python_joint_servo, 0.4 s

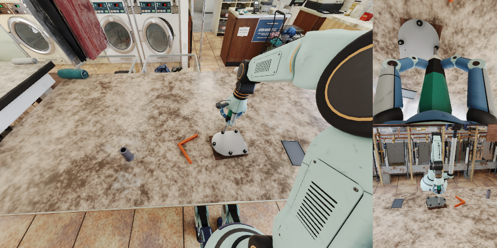R joints 4 12 100 4 58 9, 450 -24 163, -1 4 -100, 96 -27 -2, 29, tips 0 -23 132, 19 10 132, -19 13 132. Torso joints 155. Base. Camera 57 207 639, 62 -3 -78, -4 -100 0
arm.servo_j([0.077, 0.203, 1.749, 0.065, 1.004, 0.160])
arm.gripper.move(0.029)
arm.move_thumb(0.000, -0.023, 0.132)
arm.move_index(0.019, 0.010, 0.132)
arm.move_middle(-0.019, 0.013, 0.132)
torso.move(0.155)
base.move(0.000, 0.000, 0.000)

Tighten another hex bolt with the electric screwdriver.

arm.servo_j([0.076, 0.212, 1.745, 0.062, 1.008, 0.162])
arm.gripper.move(0.014)
arm.move_thumb(0.000, -0.005, 0.120)
arm.move_index(-0.007, -0.004, 0.111)
arm.move_middle(0.004, -0.002, 0.112)
